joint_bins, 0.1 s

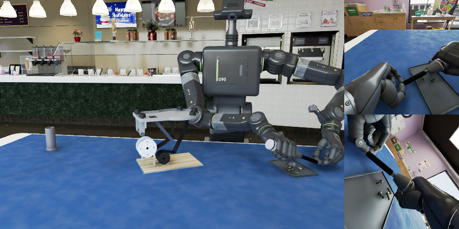R joints 40 -11 -56 68 -28 -44 30, 581 176 25, 62 -4 -79, 63 62 47, 0, tips 36 65 102, 20 35 72, 6 34 71, -9 29 67, -21 28 66. L joints 45 72 -70 106 31 -26 96, 495 304 11, 21 -53 -82, -93 -36 0, 0, tips 17 -38 106, 19 -52 108, 7 -46 62, -10 -43 56, -22 -42 51. Torso joints 251. Base. Camera 1491 -43 381, -97 -17 -20, -18 98 -1

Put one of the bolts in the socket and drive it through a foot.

128 128 128 128 128 128 128 0 128 128 128 128 128 128 128 128 128 128 128 128 128 128 128 128 128 128 128 128 128 128 0 128 128 128 128 128 128 128 128 128 128 128 128 128 128 128 128 128 128 128
